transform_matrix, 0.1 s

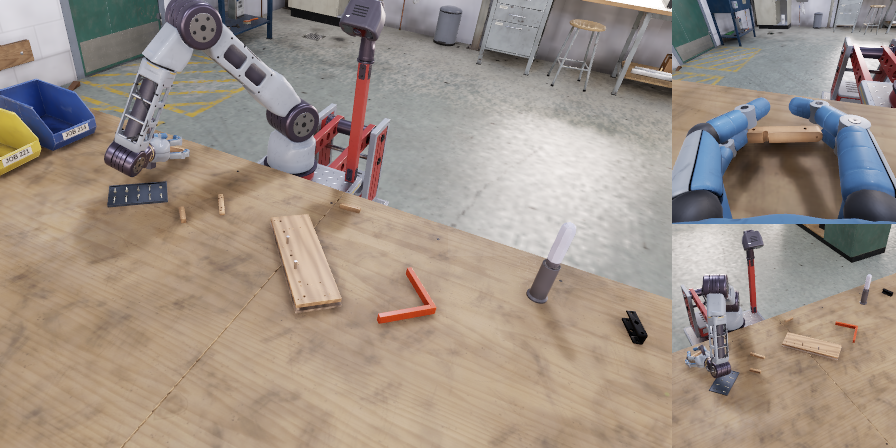R 541 -295 37, -92 -25 -30, -26 97 0, 17, tips 18 -21 145, 18 13 144, -18 48 147, -18 -47 147. Base. Camera 1561 660 764, -75 -29 -59, -42 90 9
matrix: -0.295 -0.258 -0.920 0.541 -0.074 0.966 -0.248 -0.295 0.953 -0.005 -0.304 0.037; gripper: 0.017; thumb: 0.018 -0.021 0.145; index: 0.018 0.013 0.144; middle: -0.018 0.048 0.147; ring: -0.018 -0.047 0.147
base: 0.000 0.000 0.000

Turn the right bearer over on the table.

matrix: -0.240 -0.259 -0.936 0.542 -0.061 0.966 -0.252 -0.294 0.969 -0.004 -0.248 0.034; thumb: 0.018 -0.021 0.144; middle: -0.018 0.034 0.146; ring: -0.018 -0.033 0.146
